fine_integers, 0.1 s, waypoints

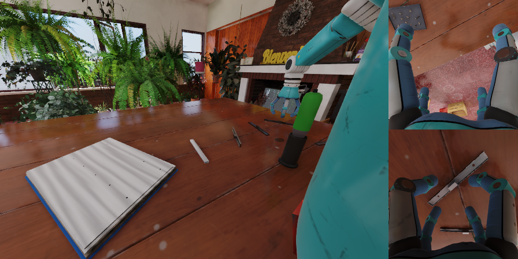R 236 -811 52, 0 0 -100, -18 98 0, 61, tips 0 -37 123, 37 0 123, 0 37 123, -37 0 123. L 399 253 325, 0 0 -100, 0 -100 0, 126, tips 0 73 123, 73 0 123, 0 -73 123, -73 0 123. Base. Head -47 25. Camera 140 -67 248, 62 -66 -42, -73 -68 0
23638,-81085,5158,2768,-31255,-63,6121,0,-3728,12310,3733,0,12327,0,3732,12325,-3730,0,12326,39945,25316,32523,31382,-12,-4,12610,0,7271,12313,7279,0,12309,0,-7279,12309,-7278,0,12309,0,0,0,-8215,4368

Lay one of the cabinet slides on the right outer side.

23638,-81085,4158,2767,-31252,-65,3831,0,-2500,12311,2511,0,12327,0,2511,12326,-2509,0,12327,40059,25283,32503,31384,-6,-11,12610,0,7274,12311,7281,0,12308,0,-7281,12308,-7280,0,12308,-45,-8,12,-8198,4368
